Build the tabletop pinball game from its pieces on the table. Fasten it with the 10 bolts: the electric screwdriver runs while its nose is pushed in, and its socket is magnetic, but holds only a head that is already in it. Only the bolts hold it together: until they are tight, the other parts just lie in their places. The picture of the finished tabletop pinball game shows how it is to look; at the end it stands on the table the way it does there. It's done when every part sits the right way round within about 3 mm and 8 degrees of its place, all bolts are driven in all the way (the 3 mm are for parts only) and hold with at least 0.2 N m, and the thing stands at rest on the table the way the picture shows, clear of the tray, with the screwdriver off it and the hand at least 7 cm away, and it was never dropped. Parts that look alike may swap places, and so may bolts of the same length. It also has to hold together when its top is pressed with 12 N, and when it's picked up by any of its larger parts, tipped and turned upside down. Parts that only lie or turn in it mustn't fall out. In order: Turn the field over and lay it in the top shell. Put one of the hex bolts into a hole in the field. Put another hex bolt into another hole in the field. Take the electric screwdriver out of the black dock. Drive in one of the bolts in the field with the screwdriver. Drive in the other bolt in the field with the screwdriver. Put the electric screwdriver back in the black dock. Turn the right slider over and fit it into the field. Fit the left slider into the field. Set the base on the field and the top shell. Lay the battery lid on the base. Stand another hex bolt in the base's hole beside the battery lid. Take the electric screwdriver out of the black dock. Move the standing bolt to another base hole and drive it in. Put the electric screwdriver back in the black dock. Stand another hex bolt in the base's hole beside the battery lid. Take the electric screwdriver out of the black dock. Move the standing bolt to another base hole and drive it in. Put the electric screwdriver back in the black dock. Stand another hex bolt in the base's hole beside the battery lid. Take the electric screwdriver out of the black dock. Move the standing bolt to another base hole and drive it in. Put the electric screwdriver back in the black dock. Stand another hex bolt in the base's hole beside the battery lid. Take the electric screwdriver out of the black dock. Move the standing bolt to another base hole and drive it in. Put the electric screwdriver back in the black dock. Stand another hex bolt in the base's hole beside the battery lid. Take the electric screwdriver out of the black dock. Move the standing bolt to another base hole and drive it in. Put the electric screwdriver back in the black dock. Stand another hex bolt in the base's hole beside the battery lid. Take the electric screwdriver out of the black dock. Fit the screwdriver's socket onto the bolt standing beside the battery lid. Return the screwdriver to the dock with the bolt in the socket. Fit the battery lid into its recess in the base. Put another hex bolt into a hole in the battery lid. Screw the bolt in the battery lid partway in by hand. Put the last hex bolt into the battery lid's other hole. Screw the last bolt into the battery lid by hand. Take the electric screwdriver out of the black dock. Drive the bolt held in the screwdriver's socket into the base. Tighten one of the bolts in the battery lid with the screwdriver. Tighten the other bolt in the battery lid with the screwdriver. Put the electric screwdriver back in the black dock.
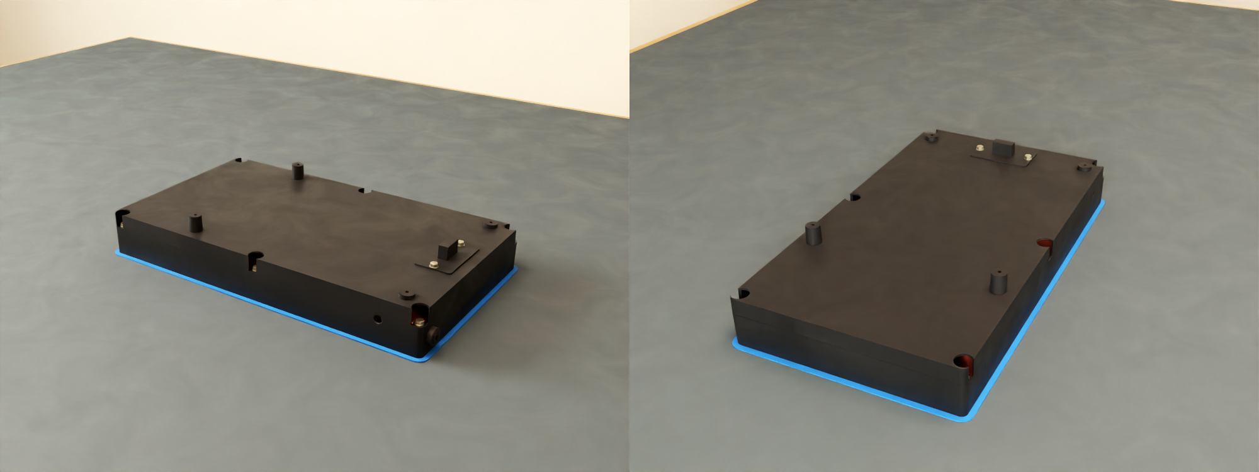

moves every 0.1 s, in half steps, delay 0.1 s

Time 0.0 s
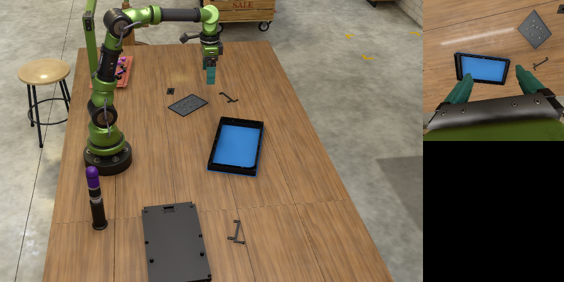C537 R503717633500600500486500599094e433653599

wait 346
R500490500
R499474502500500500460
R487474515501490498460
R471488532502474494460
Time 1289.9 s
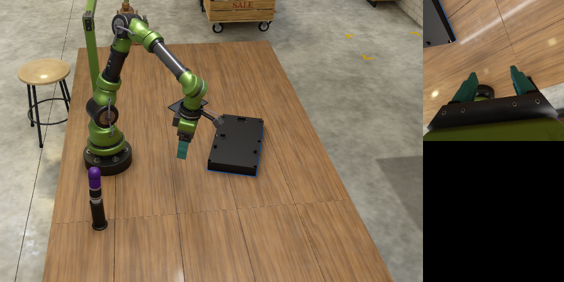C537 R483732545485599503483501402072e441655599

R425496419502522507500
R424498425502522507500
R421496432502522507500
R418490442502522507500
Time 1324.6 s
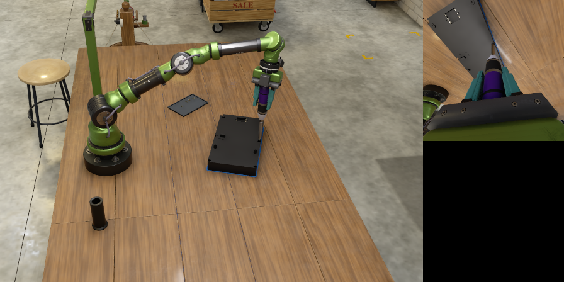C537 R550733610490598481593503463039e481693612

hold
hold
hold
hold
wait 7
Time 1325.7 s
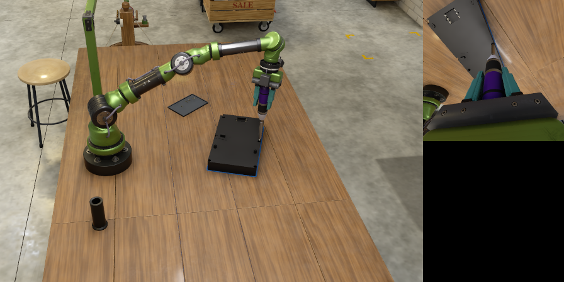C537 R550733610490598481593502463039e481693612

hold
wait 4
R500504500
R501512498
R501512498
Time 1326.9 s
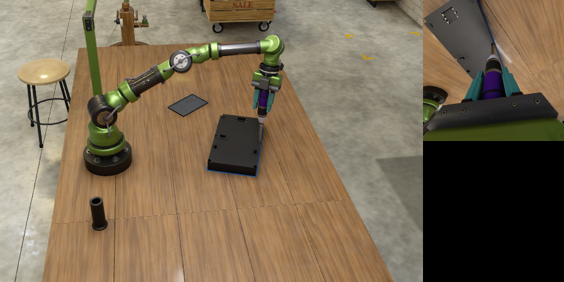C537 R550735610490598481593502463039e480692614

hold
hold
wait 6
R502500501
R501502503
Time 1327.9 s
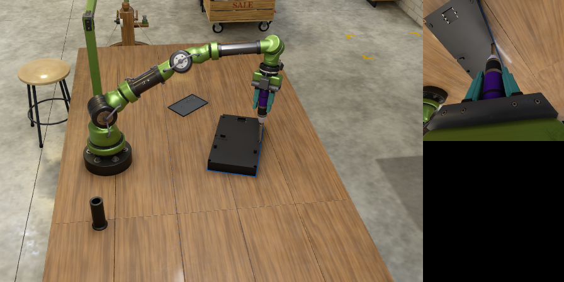C537 R550735610490598481593502463039e480692614

R499504502
R499502502
R502502501
hold
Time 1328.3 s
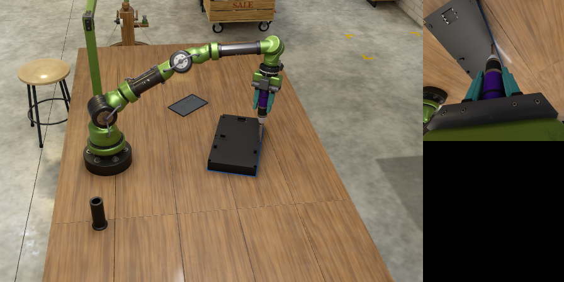C537 R550736610490598481593502463039e480692614

R499498502
hold
R496498501
R497498497
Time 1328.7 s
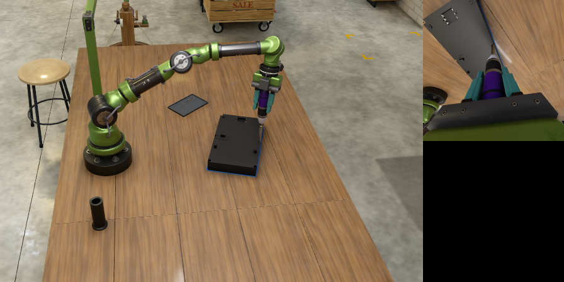C537 R550737610490597480593502463039e480693614

R500498494
R502498494
R506498496
R506498500
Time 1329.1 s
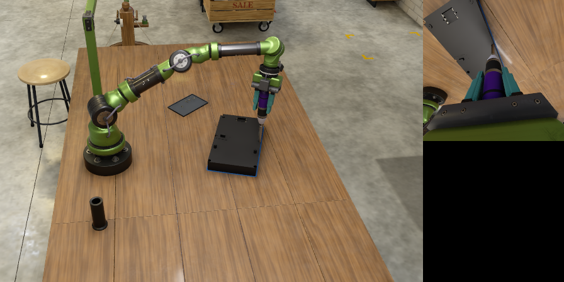C537 R550736610490598482593503463039e480692614

R504498501
R501498504
R498498506
R495498503
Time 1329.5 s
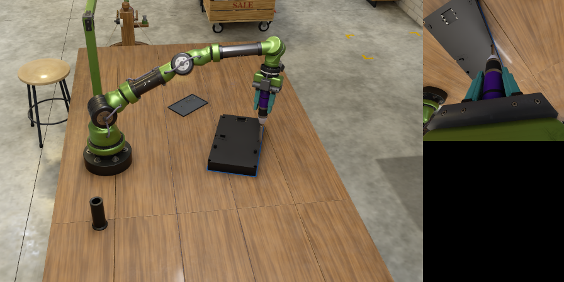C537 R551737610489597480593503463039e481694613

R494498500
R497498497
R500498494
R504498493
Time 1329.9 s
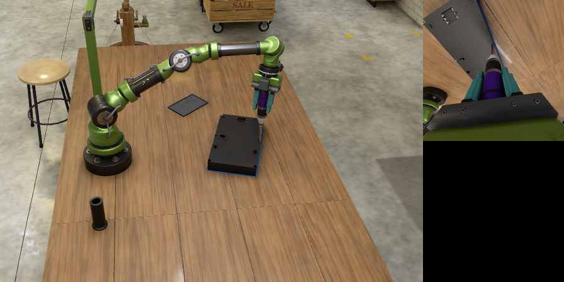C537 R550737610490598481593503463039e479692614

R508498496
R504500501
R501500504
R498500506
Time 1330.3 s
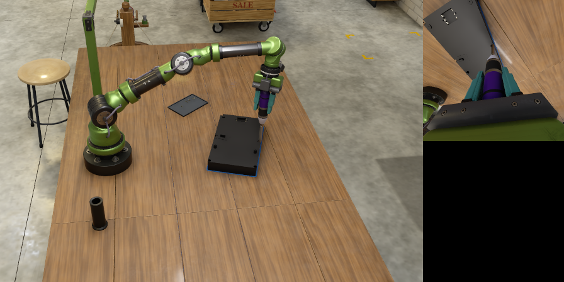C537 R551737610489598481593503463039e481693613

R494502504
R496502501
R496502499
R497502495
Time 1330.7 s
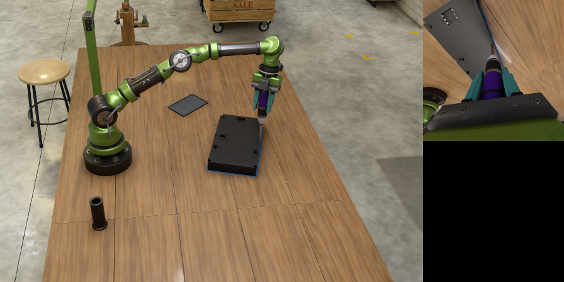C537 R550737610490598480593502463039e479692614

R499502496
R503502497
R504498499
hold
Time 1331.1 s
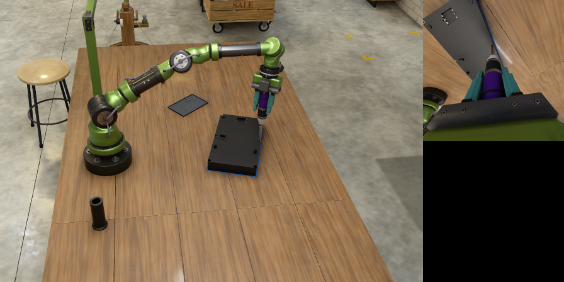C537 R550737610489598482593503463039e480692614

R501498503
R499498502
hold
R500498500
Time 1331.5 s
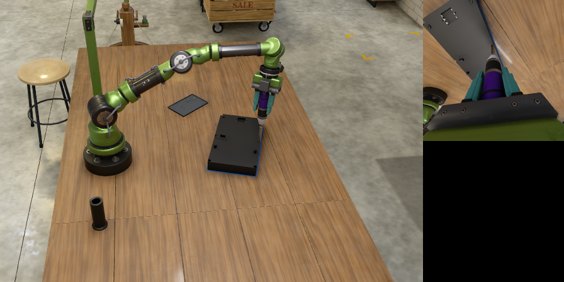C537 R550737610489598481593503463039e480693614

hold
hold
R500498500
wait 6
R500500500
R500502500
R500504500
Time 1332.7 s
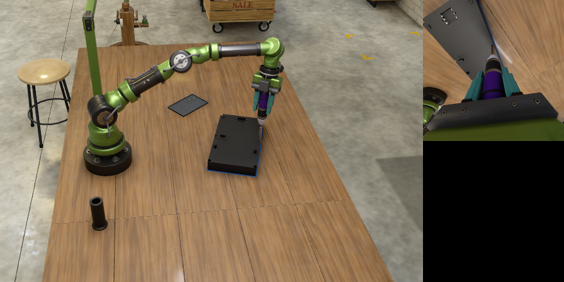C537 R550738610490598481593503463039e480692614

R500506500
R502508501
R502510501
R503512499
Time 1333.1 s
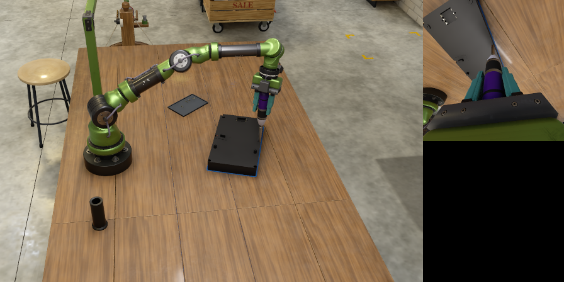C537 R550738610490598481593503463039e480692614

hold
R502510501
R503510499
R503510499
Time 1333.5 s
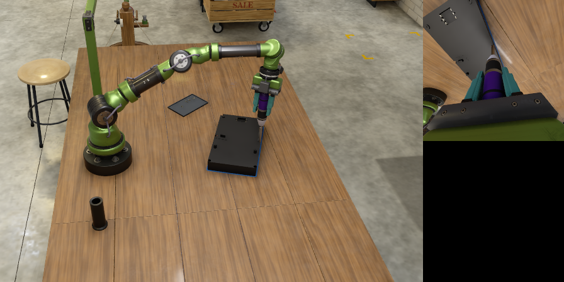C537 R550739610489598481593503463039e480692614

hold
R502510501
R502510501
hold
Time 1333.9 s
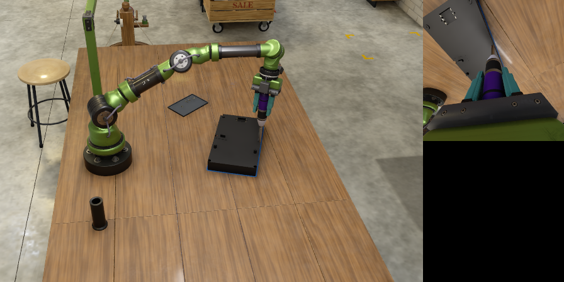C537 R550739610489598481593503463039e480692614

R503512499
hold
R502512501
hold
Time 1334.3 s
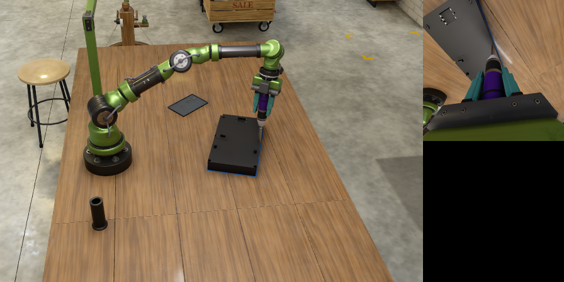C537 R550739610489598481593503463039e480692614

hold
hold
hold
hold
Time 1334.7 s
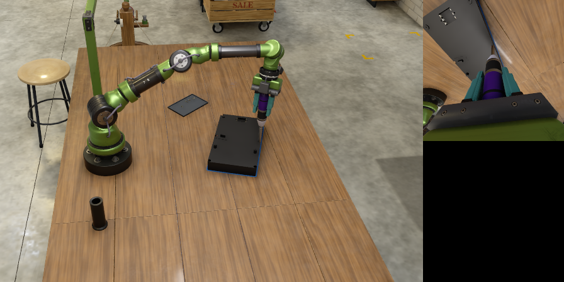C537 R550740610489598481593503463039e480692615

hold
hold
hold
hold
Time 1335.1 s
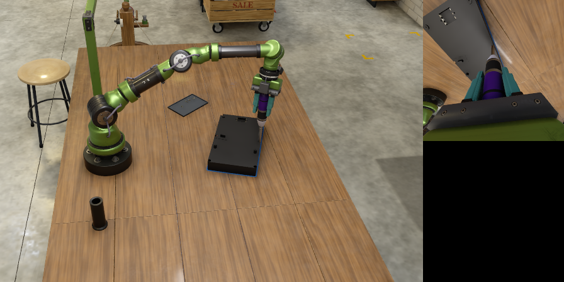C537 R550740610489598481593503463039e480692615

hold
hold
hold
hold
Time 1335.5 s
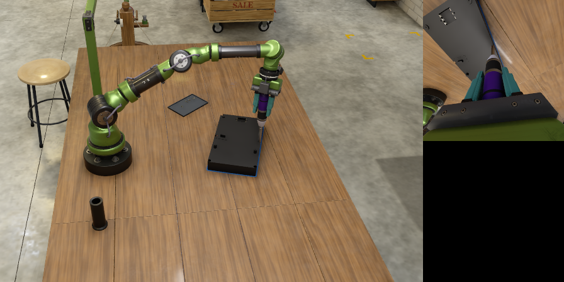C537 R550740610489598481593503463039e480692615

hold
hold
hold
hold
